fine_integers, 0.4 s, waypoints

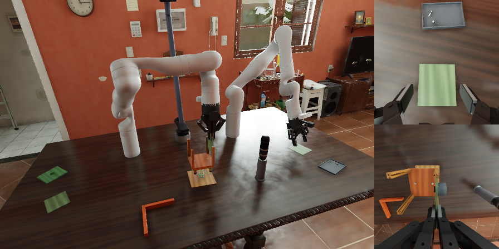R 423 33 242, 10 -1 -100, 9 100 -1, 2. L 348 606 45, 40 9 -91, 24 -97 1, 85. Camera 1140 -254 665, -87 22 -43, 27 96 -5
42278,3268,24168,1400,30415,-157,212,34788,60608,4519,-30114,-3614,-6389,8540

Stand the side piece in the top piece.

42194,3170,21036,1408,30510,-117,0,34801,60563,4516,-30147,-3648,-6383,8540
